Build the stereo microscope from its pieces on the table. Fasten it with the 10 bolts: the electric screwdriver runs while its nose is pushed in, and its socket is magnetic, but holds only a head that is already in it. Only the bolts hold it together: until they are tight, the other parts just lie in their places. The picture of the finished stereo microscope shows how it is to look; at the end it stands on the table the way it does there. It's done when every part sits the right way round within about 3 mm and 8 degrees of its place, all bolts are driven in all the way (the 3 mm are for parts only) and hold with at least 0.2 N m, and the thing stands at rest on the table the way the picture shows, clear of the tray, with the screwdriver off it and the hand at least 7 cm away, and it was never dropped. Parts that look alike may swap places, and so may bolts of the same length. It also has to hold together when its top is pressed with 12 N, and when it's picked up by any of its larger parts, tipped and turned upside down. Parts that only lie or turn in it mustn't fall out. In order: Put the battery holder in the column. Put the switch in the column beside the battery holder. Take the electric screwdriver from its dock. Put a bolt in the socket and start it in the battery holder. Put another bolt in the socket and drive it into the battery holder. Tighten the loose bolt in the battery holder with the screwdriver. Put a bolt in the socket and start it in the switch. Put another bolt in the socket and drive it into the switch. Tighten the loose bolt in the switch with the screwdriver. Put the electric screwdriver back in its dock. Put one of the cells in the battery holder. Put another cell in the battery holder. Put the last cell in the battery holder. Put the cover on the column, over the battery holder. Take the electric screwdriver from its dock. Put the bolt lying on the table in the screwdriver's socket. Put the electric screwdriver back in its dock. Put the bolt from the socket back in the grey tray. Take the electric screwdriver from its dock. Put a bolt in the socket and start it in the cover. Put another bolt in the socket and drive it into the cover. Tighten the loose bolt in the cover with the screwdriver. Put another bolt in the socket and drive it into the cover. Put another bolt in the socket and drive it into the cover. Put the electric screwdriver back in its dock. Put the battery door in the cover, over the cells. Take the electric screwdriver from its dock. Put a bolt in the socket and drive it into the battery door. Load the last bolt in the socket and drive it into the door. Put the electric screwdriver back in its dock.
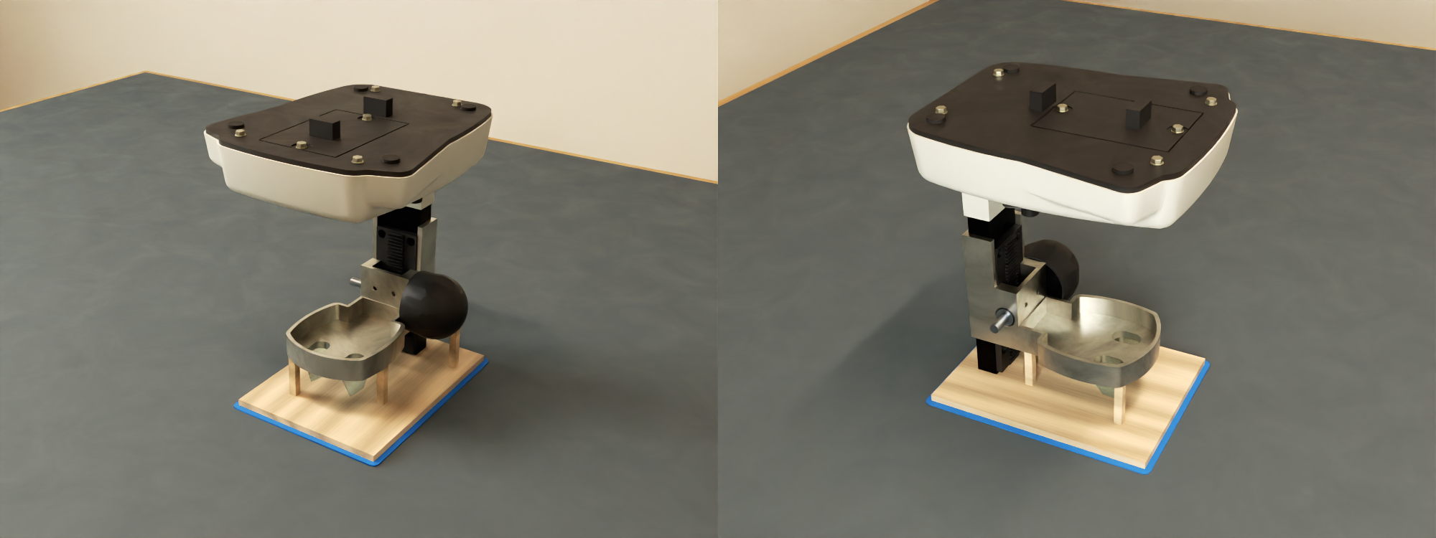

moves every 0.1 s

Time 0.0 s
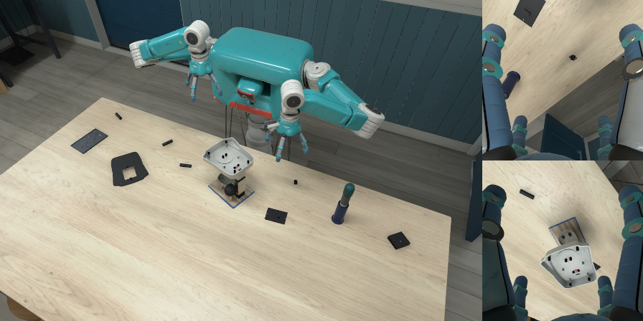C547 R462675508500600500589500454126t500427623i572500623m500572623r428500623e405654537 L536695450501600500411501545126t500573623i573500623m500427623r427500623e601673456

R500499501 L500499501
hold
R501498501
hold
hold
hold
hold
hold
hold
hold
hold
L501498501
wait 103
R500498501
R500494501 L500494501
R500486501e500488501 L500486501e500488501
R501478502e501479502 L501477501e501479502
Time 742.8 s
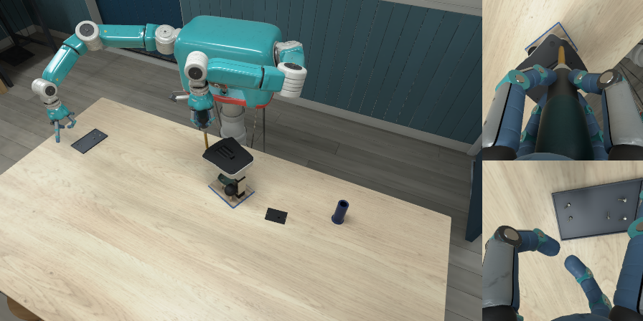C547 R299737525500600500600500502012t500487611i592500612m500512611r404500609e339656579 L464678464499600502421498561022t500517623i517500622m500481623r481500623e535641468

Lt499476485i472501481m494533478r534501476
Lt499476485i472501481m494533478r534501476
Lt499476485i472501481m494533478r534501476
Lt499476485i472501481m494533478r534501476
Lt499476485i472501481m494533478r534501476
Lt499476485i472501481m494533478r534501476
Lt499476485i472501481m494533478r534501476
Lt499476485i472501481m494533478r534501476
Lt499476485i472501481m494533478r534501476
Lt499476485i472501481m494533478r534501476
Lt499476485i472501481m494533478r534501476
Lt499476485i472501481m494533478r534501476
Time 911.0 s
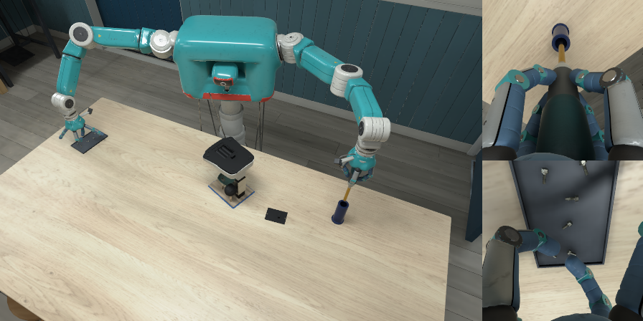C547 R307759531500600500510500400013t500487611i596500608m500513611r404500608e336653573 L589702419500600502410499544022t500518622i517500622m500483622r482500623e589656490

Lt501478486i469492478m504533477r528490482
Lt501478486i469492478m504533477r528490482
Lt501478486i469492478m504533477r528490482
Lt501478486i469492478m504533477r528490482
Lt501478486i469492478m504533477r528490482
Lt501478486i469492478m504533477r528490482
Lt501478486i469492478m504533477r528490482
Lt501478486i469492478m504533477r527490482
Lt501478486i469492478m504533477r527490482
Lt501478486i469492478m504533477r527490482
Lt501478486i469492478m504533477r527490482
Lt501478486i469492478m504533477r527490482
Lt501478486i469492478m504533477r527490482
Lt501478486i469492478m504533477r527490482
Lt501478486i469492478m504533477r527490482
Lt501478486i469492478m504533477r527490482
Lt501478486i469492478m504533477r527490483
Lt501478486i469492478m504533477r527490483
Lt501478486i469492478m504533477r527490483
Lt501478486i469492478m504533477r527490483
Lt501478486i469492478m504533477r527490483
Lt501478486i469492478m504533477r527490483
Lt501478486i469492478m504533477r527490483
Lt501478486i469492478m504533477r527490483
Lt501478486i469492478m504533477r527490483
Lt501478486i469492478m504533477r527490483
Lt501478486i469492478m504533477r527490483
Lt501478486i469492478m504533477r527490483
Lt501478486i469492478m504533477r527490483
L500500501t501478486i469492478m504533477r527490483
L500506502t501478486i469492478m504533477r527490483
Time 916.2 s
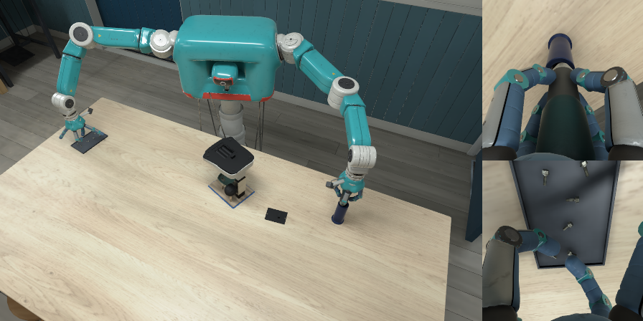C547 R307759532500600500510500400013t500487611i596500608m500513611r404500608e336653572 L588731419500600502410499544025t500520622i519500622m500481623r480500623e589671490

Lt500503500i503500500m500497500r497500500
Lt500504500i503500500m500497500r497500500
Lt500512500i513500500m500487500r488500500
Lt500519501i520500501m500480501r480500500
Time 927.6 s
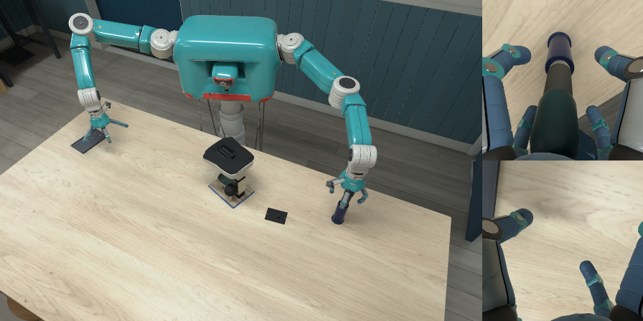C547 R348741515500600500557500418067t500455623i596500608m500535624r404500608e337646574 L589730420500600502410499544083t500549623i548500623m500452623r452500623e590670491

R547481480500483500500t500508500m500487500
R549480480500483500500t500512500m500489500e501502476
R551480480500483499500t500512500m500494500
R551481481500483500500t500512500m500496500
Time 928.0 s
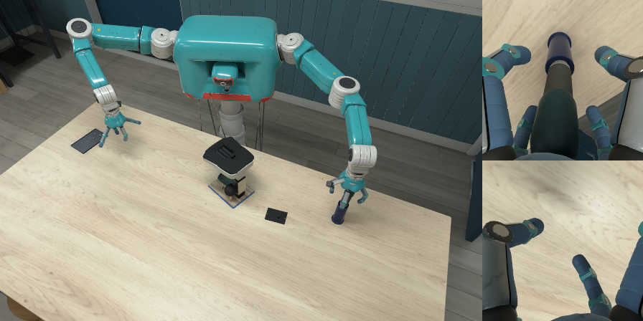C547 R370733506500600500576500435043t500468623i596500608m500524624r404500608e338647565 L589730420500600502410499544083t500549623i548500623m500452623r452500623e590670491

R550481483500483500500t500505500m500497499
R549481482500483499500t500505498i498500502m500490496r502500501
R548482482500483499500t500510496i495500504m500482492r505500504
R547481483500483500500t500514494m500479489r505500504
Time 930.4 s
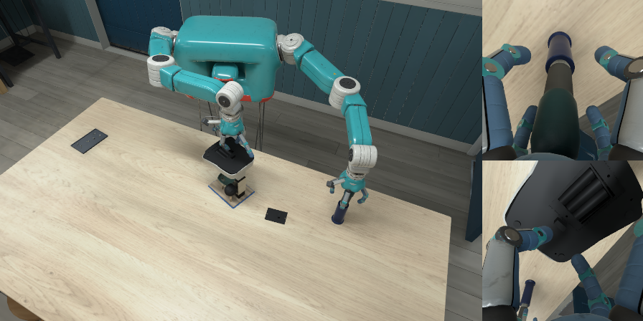C547 R489701457500600501571499571032t500478623i596500609m500523623r404500608e429649498 L589730420500600502410499544083t500549623i548500623m500452623r452500623e590670491

R505506498
R501504500
hold
hold
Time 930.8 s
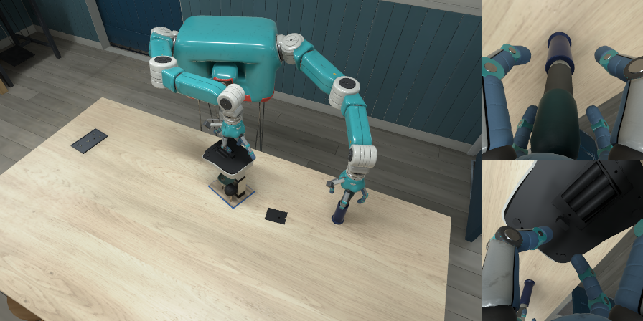C547 R490702456501600500570499571032t500478623i596500609m500523623r404500608e431650498 L589730420500600502410499544083t500549623i548500623m500452623r452500623e590670491

hold
hold
hold
hold
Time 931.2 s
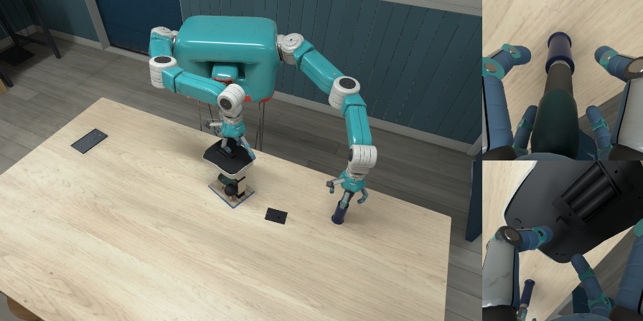C547 R490702456501600500570500571032t500478623i596500609m500523623r404500608e430650498 L589730420500600502410499544083t500549623i548500623m500452623r452500623e590670491

hold
hold
hold
hold
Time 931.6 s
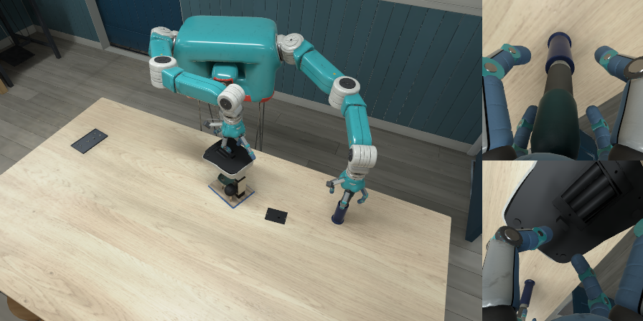C547 R490702456501600500570499571032t500478623i596500609m500523623r404500608e430650498 L589730420500600502410499544083t500549623i548500623m500452623r452500623e590670491

hold
hold
hold
hold
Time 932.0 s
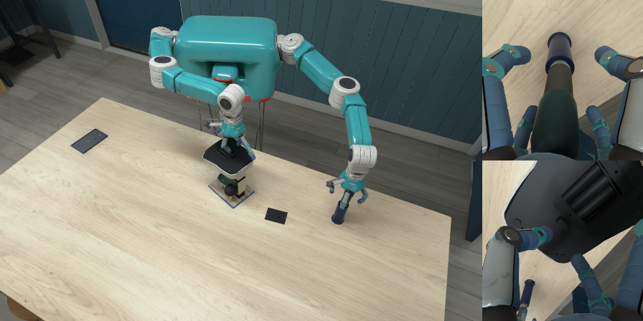C547 R490702456501600500570499571032t500478623i596500609m500523623r404500608e430650498 L589730420500600502410499544083t500549623i548500623m500452623r452500623e590670491

hold
hold
hold
hold
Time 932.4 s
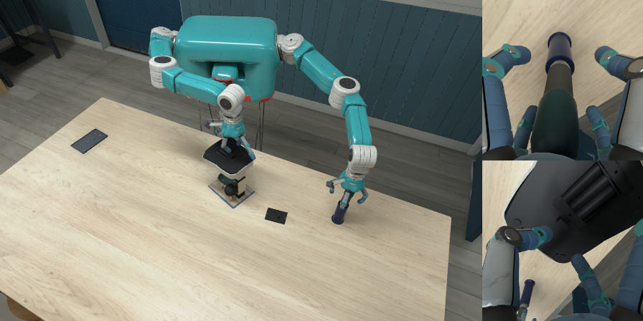C547 R490702456501600500570499571032t500478623i596500609m500523623r404500608e430650498 L589730420500600502410499544083t500549623i548500623m500452623r452500623e590670491

hold
hold
hold
hold
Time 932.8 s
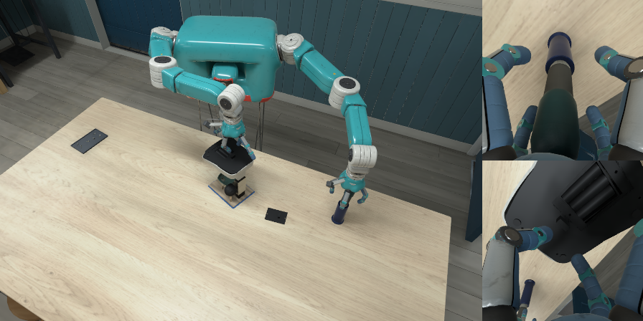C547 R490702456501600500570500571032t500478623i596500609m500523623r404500608e430650498 L589730420500600502410499544083t500549623i548500623m500452623r452500623e590670491

hold
hold
hold
hold
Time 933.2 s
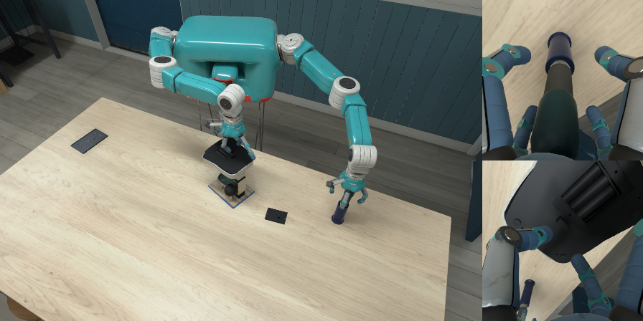C547 R490702456501600500570500571032t500478623i596500609m500523623r404500608e430650498 L589730420500600502410499544083t500549623i548500623m500452623r452500623e590670491

hold
hold
hold
hold
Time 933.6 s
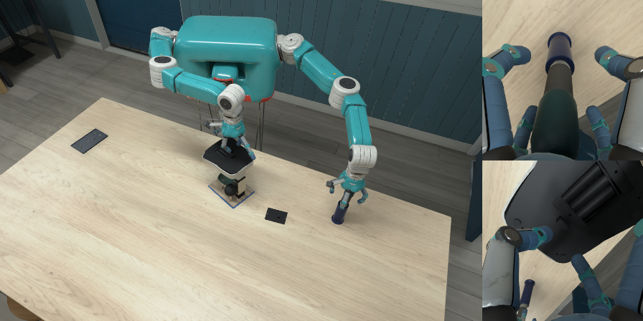C547 R490702456501600500570499571032t500478623i596500609m500523623r404500608e430650498 L589730420500600502410499544083t500549623i548500623m500452623r452500623e590670491

hold
hold
hold
hold
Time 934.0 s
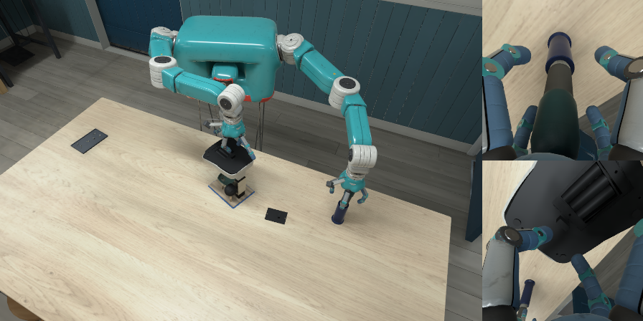C547 R490702456501600500570500571032t500478623i596500609m500523623r404500608e430650498 L589730420500600502410499544083t500549623i548500623m500452623r452500623e590670491

hold
hold
hold
hold
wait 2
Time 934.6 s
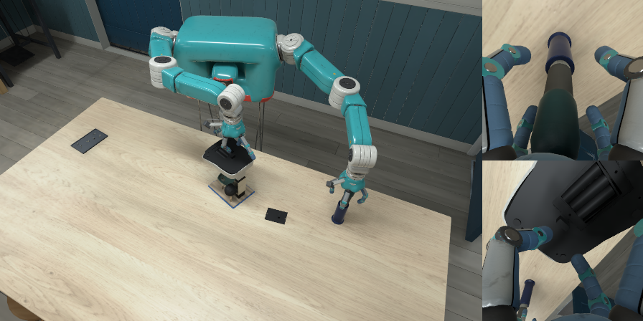C547 R490702456501600500570500571032t500478623i596500609m500523623r404500608e430650498 L589730420500600502410499544083t500549623i548500623m500452623r452500623e590670491

R500500501
R499504501
R497508501500499501500
R496513501
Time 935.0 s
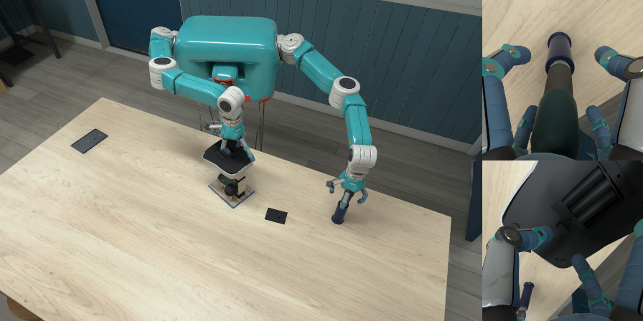C547 R489705456500600500570500571032t500478623i596500609m500523623r404500608e430651498 L589730420500600502410499544083t500549623i548500623m500452623r452500623e590670491

R497516501500499500500
R499514501
R500511501
R500508502
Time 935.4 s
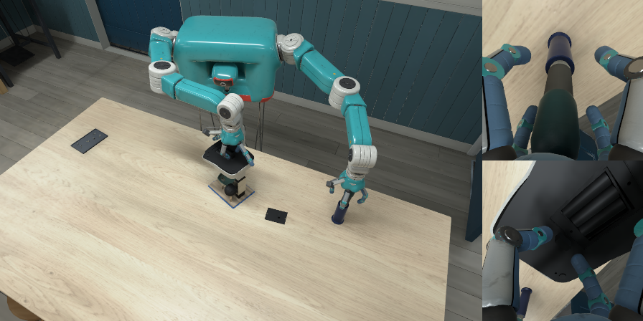C547 R489712456500600500569500572032t500478623i596500609m500523623r404500608e429655497 L589730420500600502410499544083t500549623i548500623m500452623r452500623e590670491

R500506501
R500503501
R500502501
hold
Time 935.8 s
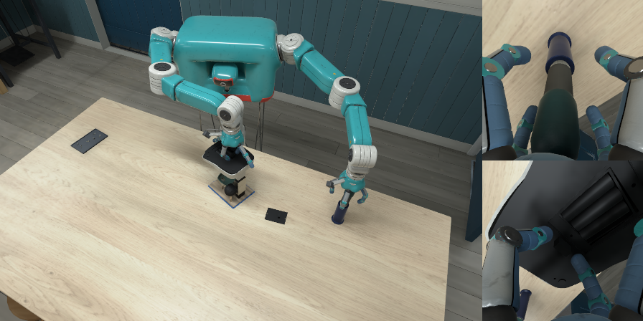C547 R489713456500600500569500572032t500478623i596500609m500523623r404500608e429656497 L589730420500600502410499544083t500549623i548500623m500452623r452500623e590670491

hold
hold
hold
hold
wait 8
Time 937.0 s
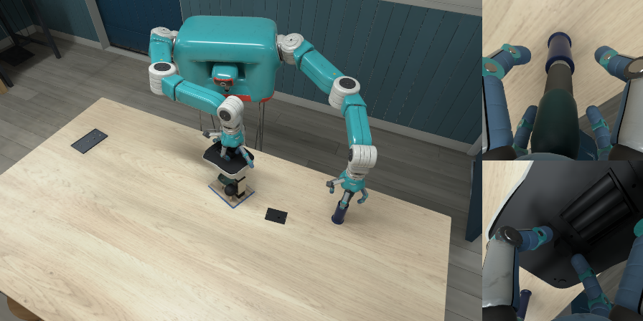C547 R488714456500600500569500572032t500478623i596500609m500523623r404500608e429656497 L589730420500600502410499544083t500549623i548500623m500452623r452500623e590670491

hold
hold
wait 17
R501498500
hold
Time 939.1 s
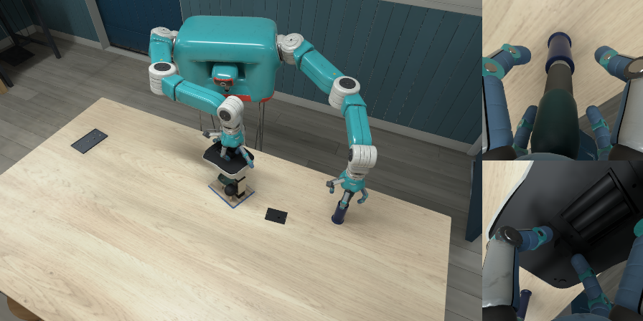C547 R489714456500600500569500572032t500478623i596500609m500523623r404500608e429656497 L589730420500600502410499544083t500549623i548500623m500452623r452500623e590670491

hold
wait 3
Rt500504500m500496500
Rt500512500m500488500
hold
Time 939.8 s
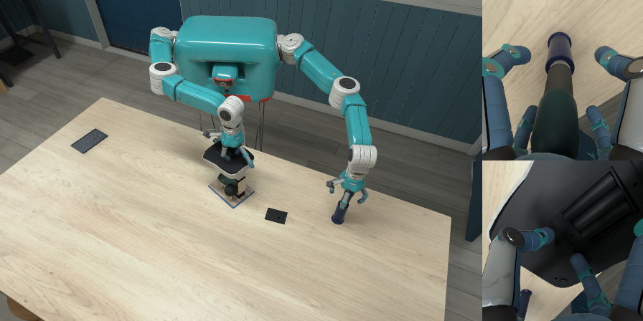C547 R489713456500600500569500572025t500482623i596500609m500520623r404500608e429656497 L589730420500600502410499544083t500549623i548500623m500452623r452500623e590670491

Rt500502499m500496498
Rt500505497i498500501m500491495r503500503
Rt500509495i495500504m500486493r505500504
Rt500509497i493500506m500488495r505500504
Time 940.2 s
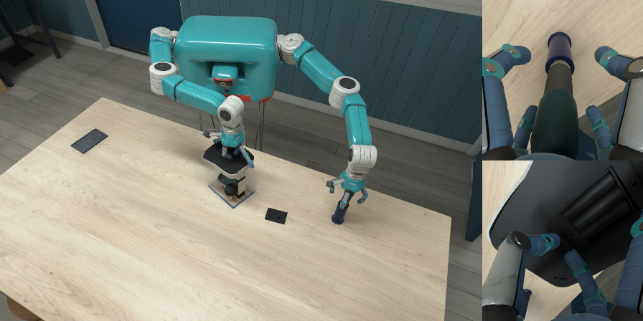C547 R489713456500600500569500572008t500489621i593500612m500511621r406500610e429656497 L589729420500600502410499544083t500549623i548500623m500452623r452500623e590670491

Ri494500504r505500504
Ri496500503r505500504
Ri497500502r505500504
Ri495500503r506500504
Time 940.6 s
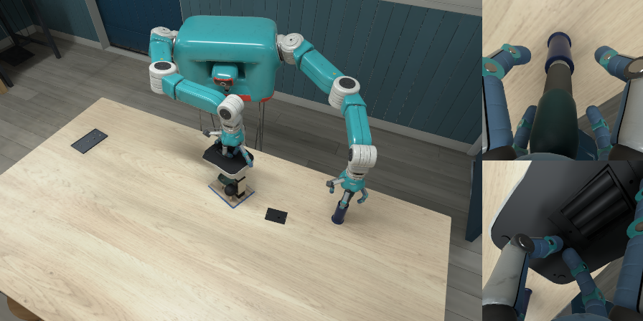C547 R489712456500600500569500572005t500491621i587500616m500509621r411500614e429656497 L589730420500600502410499544083t500549623i548500623m500452623r452500623e590670491

Ri497500502r506500504
Ri497500502r505500503
Ri497500501r505500503
Ri498500501
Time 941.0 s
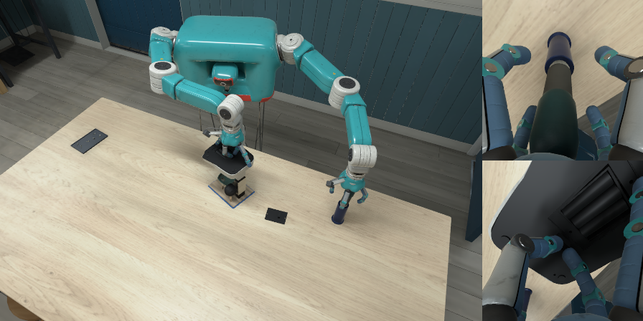C547 R489712456500600500569500572005t500491621i582500619m500509621r418500619e429656497 L589730420500600502410499544083t500549623i548500623m500452623r452500623e590670491

Rr503500502
Ri497500501r503500501
Rr502500501
hold
Ri496500502r502500501
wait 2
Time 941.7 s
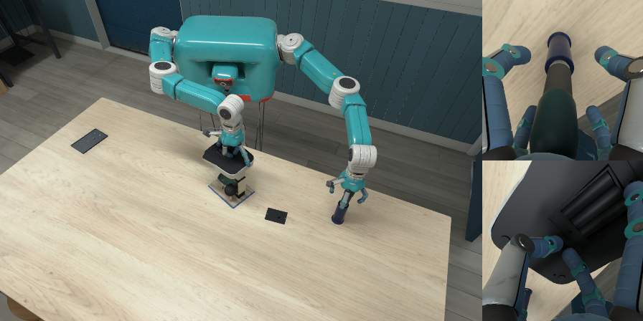C547 R489712456500600500569500572005t500491621i576500622m500509621r422500621e429656497 L589730420500600502410499544083t500549623i548500623m500452623r452500623e590670491

hold
hold
Rr501500500
hold
Rr501500500
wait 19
R500503501t500506497i501500499m500489495r499500500
R500502501t500512493i502500499m500482489r498500499
R500501501t500513492m500481488
